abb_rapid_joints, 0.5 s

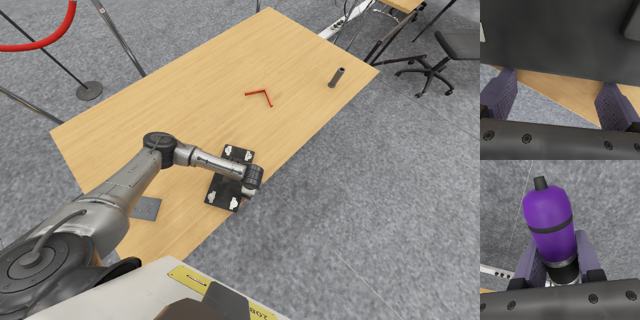R joints -35 140 -65 113 46 25 -35, 165 -652 996, 0 0 -100, -98 -21 0, 36. L joints 51 24 -93 104 50 -82 1, 372 43 776, 0 0 -100, 99 11 0, 94. Torso joints 382. Base. Head 23 68. Camera 212 22 1506, 34 14 -93, 39 -92 0
T_ROB_R: MoveAbsJ [-35.4,140.4,-65.4,112.9,45.9,25.4,-35.3], vmax, fine, tool0;
T_ROB_R: g_MoveTo 35.8;
T_ROB_L: MoveAbsJ [51.3,24.1,-93.2,104.4,50.5,-81.9,0.7], vmax, fine, tool0;
T_ROB_L: g_MoveTo 94.0;
Set_torso [382.2];
Set_base [0.0,0.0,0.0];
Set_head [23.2,68.5];

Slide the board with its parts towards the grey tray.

T_ROB_R: MoveAbsJ [-35.4,140.6,-65.5,113.0,45.9,25.6,-35.3], vmax, fine, tool0;
T_ROB_R: g_MoveTo 0.4;
T_ROB_L: MoveAbsJ [52.5,31.4,-96.1,110.0,50.2,-79.3,-5.2], vmax, fine, tool0;
